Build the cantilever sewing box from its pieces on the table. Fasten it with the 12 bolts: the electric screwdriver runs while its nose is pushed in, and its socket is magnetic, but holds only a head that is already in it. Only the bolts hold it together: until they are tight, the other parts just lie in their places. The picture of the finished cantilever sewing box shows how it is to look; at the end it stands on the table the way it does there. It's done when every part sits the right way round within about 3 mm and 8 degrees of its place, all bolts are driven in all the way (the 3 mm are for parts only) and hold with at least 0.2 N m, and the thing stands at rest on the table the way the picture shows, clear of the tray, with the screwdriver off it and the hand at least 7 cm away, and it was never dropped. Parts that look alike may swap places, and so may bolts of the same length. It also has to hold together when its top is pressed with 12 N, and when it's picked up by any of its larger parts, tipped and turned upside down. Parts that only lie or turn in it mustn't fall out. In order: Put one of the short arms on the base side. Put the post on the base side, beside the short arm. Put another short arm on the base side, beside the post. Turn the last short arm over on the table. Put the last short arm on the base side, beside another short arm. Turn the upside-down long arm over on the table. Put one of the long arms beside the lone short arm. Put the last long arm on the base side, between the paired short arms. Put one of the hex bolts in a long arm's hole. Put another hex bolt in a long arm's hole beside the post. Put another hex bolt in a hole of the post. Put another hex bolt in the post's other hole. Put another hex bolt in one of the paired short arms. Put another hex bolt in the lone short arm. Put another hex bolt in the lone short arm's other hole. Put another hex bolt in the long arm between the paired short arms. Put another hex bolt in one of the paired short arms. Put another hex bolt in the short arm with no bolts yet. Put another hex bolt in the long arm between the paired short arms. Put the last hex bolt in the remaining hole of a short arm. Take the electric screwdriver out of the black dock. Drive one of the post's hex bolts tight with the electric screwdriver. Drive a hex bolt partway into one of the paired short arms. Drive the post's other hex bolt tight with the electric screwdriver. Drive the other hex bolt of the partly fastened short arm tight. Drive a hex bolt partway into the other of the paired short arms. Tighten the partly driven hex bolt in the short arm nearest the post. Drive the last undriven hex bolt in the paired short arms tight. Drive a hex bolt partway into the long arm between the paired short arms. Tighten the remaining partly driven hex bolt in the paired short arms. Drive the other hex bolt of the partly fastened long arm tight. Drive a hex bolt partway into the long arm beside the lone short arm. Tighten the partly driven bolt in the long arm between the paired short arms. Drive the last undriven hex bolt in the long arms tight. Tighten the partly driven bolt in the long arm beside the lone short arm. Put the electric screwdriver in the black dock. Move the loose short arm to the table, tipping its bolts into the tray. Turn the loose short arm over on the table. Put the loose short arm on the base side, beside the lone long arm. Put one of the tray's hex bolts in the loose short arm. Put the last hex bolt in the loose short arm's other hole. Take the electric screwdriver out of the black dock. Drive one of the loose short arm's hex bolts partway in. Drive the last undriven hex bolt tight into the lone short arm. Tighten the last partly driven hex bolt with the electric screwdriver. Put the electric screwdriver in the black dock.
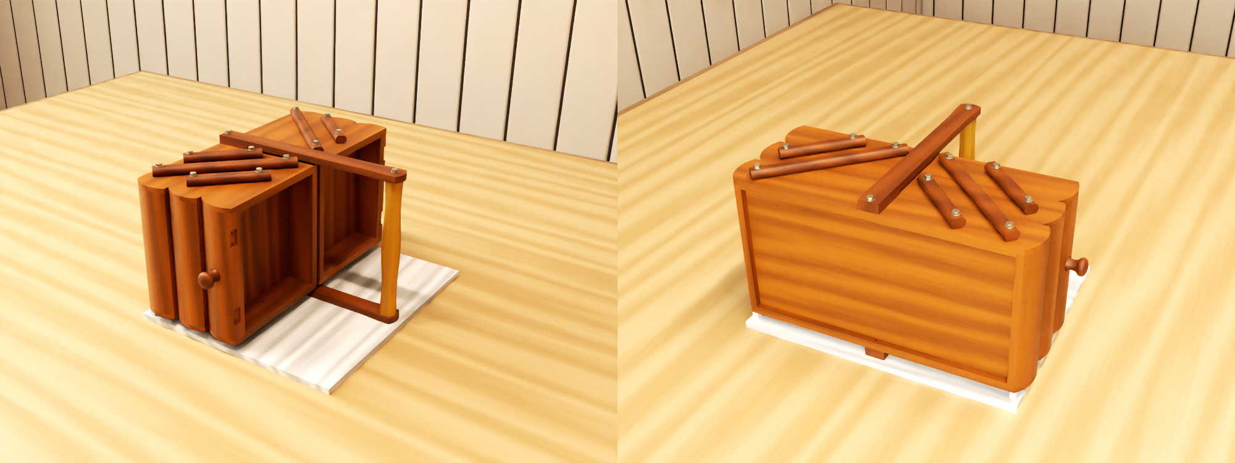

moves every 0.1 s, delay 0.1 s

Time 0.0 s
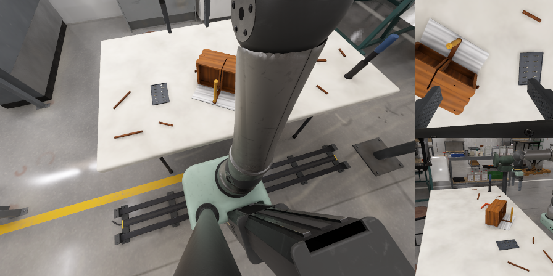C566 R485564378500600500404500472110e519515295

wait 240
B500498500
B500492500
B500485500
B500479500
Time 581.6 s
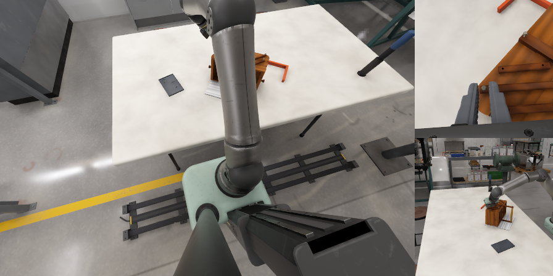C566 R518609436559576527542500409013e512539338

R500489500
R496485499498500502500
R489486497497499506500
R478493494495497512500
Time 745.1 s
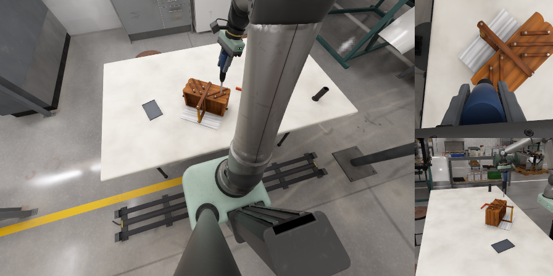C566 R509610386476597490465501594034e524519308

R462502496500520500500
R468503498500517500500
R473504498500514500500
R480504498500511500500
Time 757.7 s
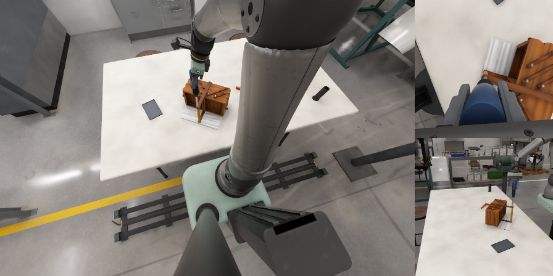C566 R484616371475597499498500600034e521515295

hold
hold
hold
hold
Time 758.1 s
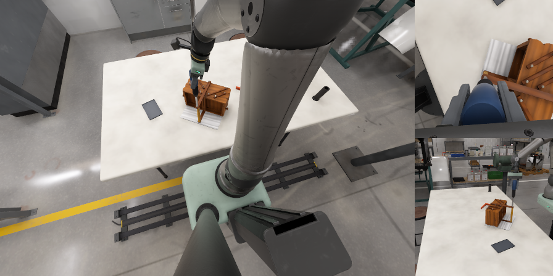C566 R483616370473596499498501600034e521515295

hold
hold
hold
R503502499
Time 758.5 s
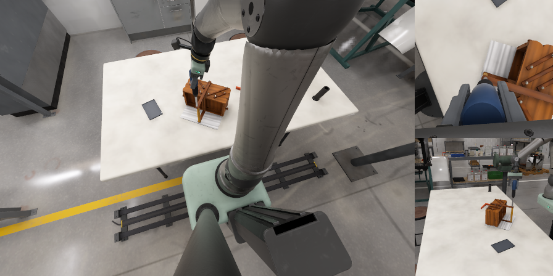C566 R483616371473596499498500600034e522515295

R505501499
R507501498
R506501498
hold
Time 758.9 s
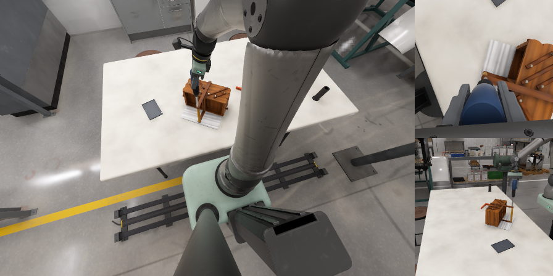C566 R485616370473596500498500600034e522515294

R498501500
R495501501
R495501501
R498501500
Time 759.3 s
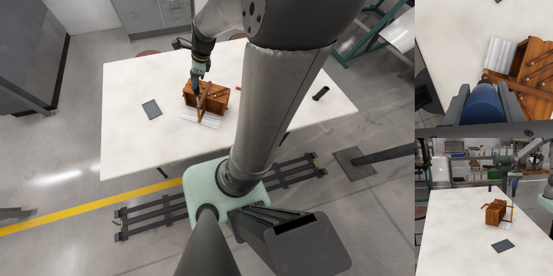C566 R484616370475597499498501600034e521515295

R503500499
R505500497
R505500498
R502500499
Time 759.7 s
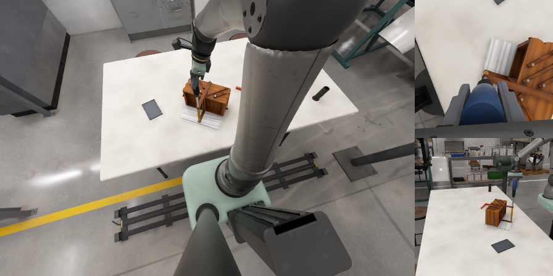C566 R485616370473596500498500600034e522515294

R499501501
R496501502
R498501502
R501501500
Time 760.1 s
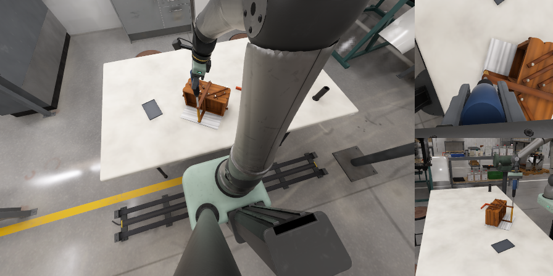C566 R484616370474597499498501600034e522515295

hold
hold
hold
hold
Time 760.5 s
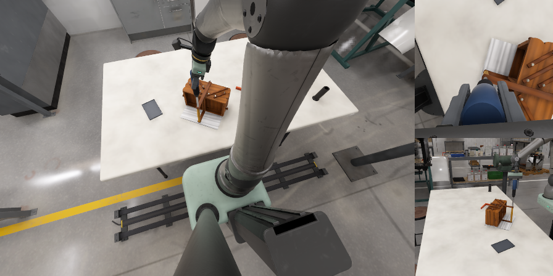C566 R485616370474596499498501600034e522515295

hold
hold
hold
hold
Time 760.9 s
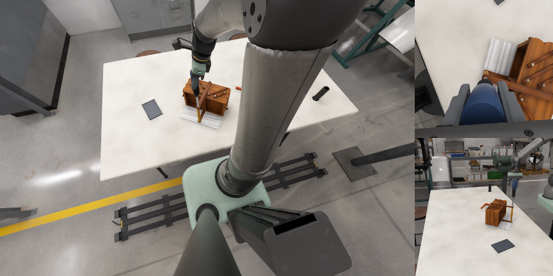C566 R485616370474596499498501600034e522515295

hold
hold
hold
hold
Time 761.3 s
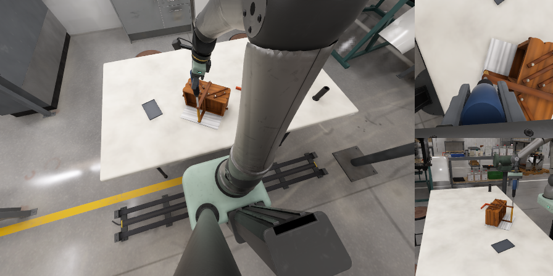C566 R485616370474596499498501600034e522515295

hold
hold
hold
hold
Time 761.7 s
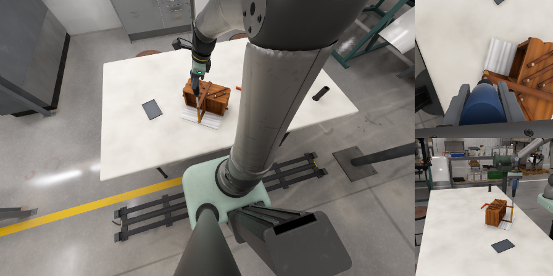C566 R485616370474596499498501600034e522515295

hold
hold
R500502501
R500503501
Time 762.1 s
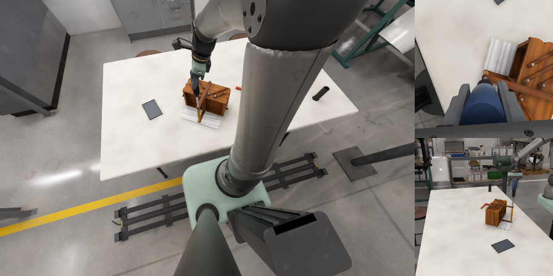C566 R485616370474596499498501600034e522515295

R500503500
R501503500
R501504500
hold
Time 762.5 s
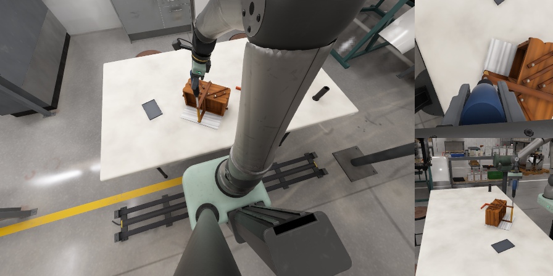C566 R485617370473596499498501600034e522515295

hold
hold
R501504500
hold
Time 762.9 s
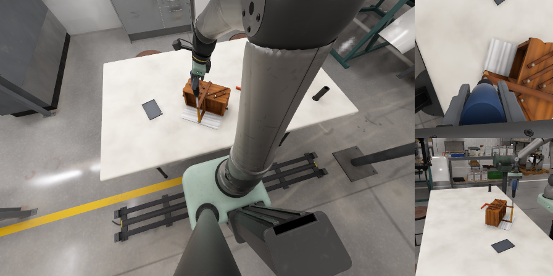C566 R485617370473596499498501600034e522515295

hold
hold
R500504500
hold
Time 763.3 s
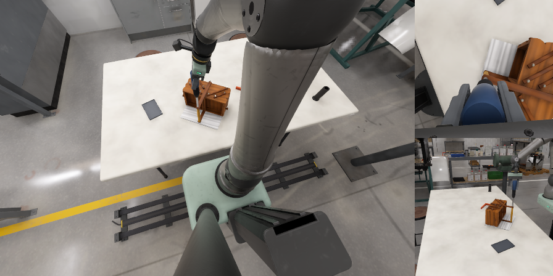C566 R485617370473596499498501600034e522515295

hold
hold
R501504500
hold
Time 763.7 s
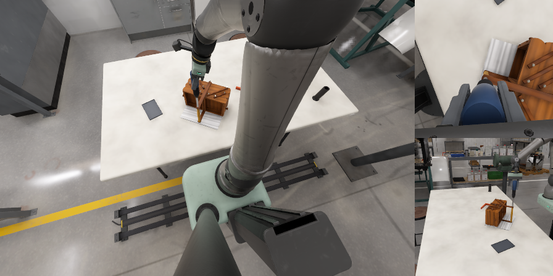C566 R484617370473596499498501600034e522515296

hold
hold
R501504500
hold
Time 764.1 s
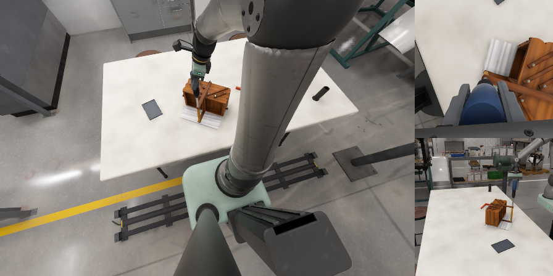C566 R485617370473596499498501600034e522515296

hold
R500505500
hold
hold
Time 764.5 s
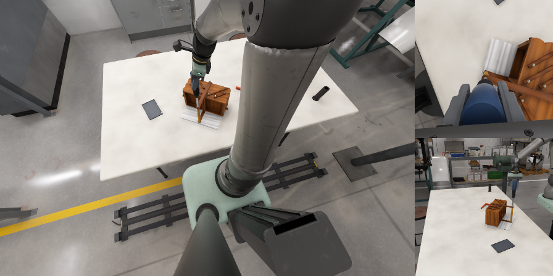C566 R484618370473596499498501600034e521515296

R501504500
hold
hold
hold
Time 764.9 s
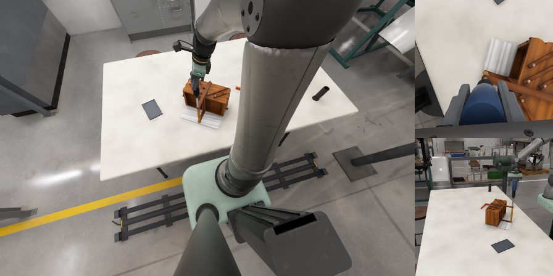C566 R485618370473596499498501600034e521515296

R501505500
hold
hold
R500504500
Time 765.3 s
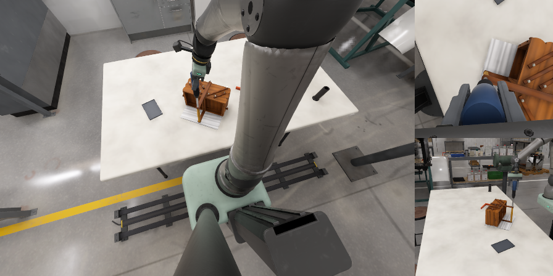C566 R485618370473596499498501600034e521515296

hold
hold
R501504500
hold
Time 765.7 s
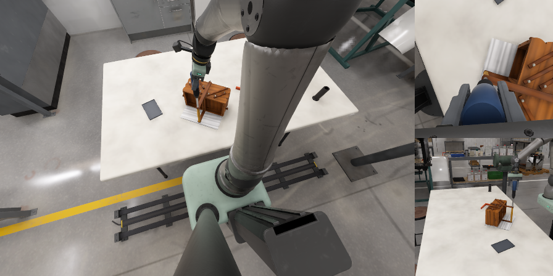C566 R484618370473596499498501600034e521515296

hold
hold
R501505500
hold
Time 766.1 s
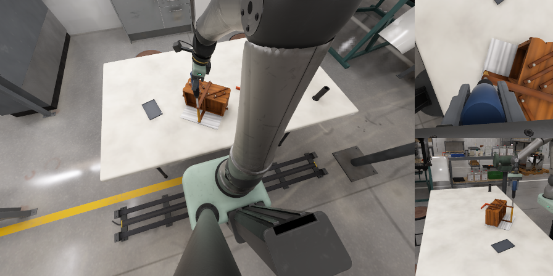C566 R485618370473596499498501600034e521515296

R500504500
hold
hold
hold
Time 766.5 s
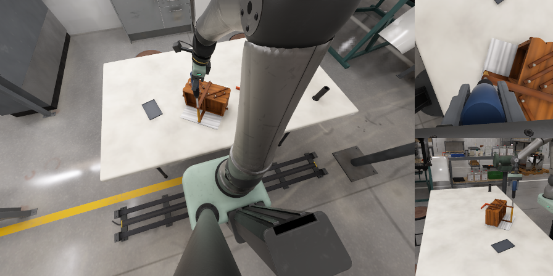C566 R484618370474596499498501600034e521516296

R501504500
hold
hold
hold
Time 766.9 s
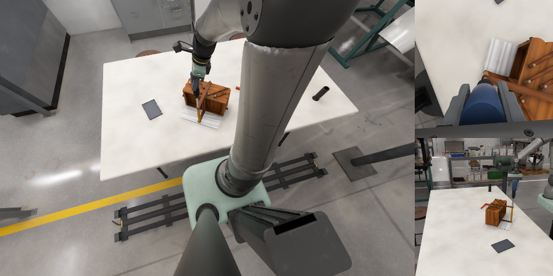C566 R485618370473596499498501600034e521516296

hold
hold
hold
hold
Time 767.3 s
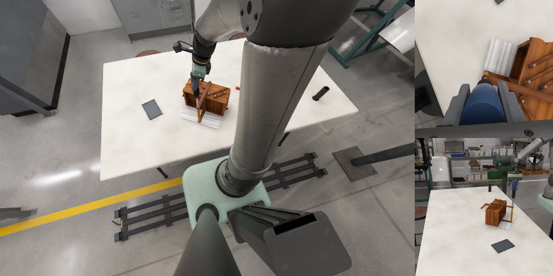C566 R485619370473596499498501600034e521516296

hold
hold
hold
hold
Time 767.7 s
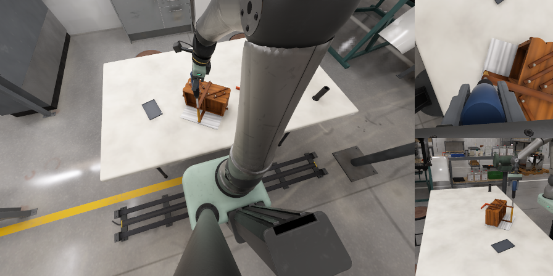C566 R485619370473596499498501600034e521516296

hold
hold
hold
hold
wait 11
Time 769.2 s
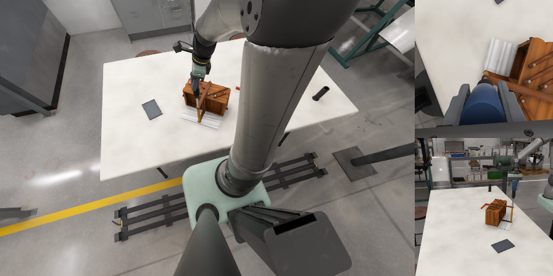C566 R485618370473596499498501600034e521516296

hold
hold
hold
hold
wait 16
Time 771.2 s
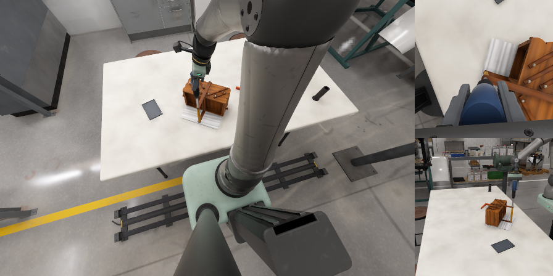C566 R485618370473596499498501600034e521516296

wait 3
R501502500
R500496500
R500490501
R501487502500502499500
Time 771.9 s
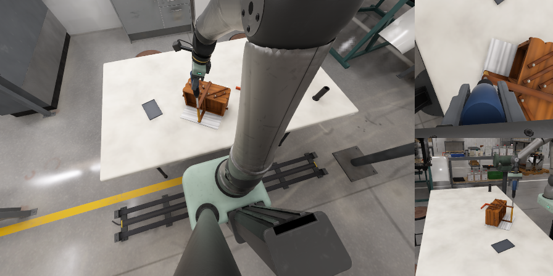C566 R485617370474597499498501600034e522515295

R502485506500505500500
R504489517500508500500
R506493529501510500500
R508497537500510500500
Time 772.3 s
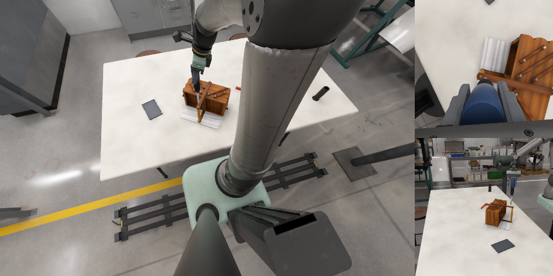C566 R486612377474597502510501600034e521516297

R509498540500509500500
R509500539501508500500
R508500534501507501500
R507500529501507501500
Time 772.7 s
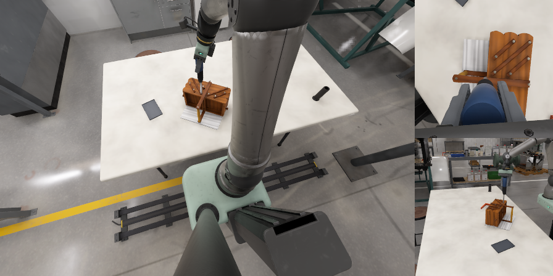C566 R490612394474597505522501598034e519520309

R506500524500507500500
R505501518500506500500
R504502513501505500500
R502501510501504500500
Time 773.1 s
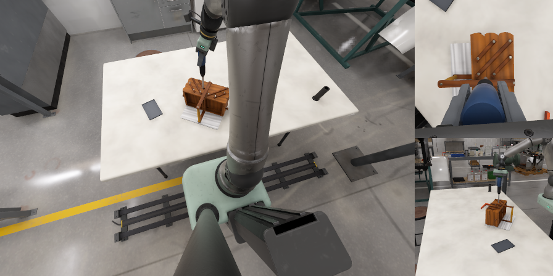C566 R492613403475596508531501595034e517523315

R501501506500504500500
R500501503500503500500
R500501501500502500500
hold
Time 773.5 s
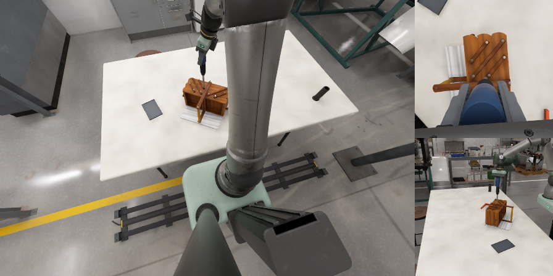C566 R492614405475596509535500594034e517523316

R501501500
hold
hold
R500499500
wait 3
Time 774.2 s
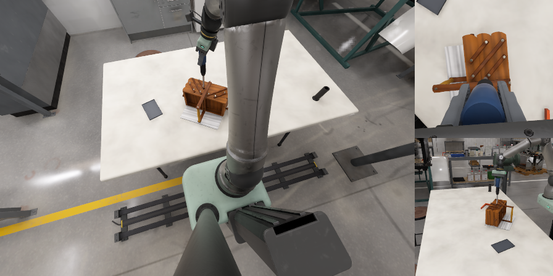C566 R492614405475596509535501594034e517523316

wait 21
R500499501
R499499502
R499500503
R499500504
R499500504
